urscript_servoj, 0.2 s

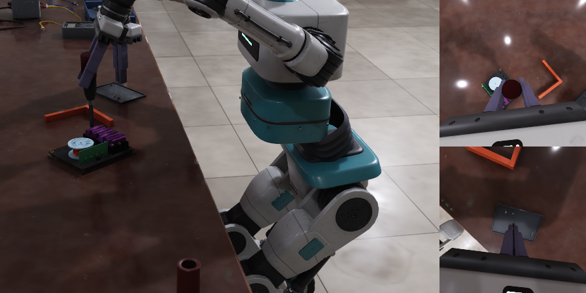R joints 121 60 -123 106 -75 81 -1, 435 -318 49, -1 2 -100, 67 -75 -2, 2. L joints 124 13 -109 88 -80 73 -107, 549 23 173, 42 0 -91, 1 -100 0, 37. Torso joints 206. Base. Camera 589 1675 758, -20 -88 -42, -98 21 4
servoj([2.1097, 1.0502, -2.1390, 1.8505, -1.3138, 1.4160, -0.0209]) # right
rq_move(251) # right
servoj([2.1670, 0.2211, -1.9108, 1.5352, -1.3972, 1.2820, -1.8715]) # left
rq_move(181) # left
set_torso([0.206])
set_base([0.000, 0.000, 0.0000])

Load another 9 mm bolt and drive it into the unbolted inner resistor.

servoj([2.0864, 1.0094, -2.0552, 1.7778, -1.1949, 1.4064, -0.1524]) # right
rq_move(255) # right
servoj([2.1563, 0.2242, -1.9174, 1.5503, -1.4121, 1.2678, -1.8566]) # left
rq_move(204) # left
